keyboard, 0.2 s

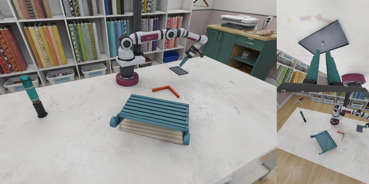R 357 506 1153, -49 86 12, -24 0 -97, 15. Camera 564, 0 56 83, 100 0 0

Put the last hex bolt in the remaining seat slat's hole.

> f4 w2 k1
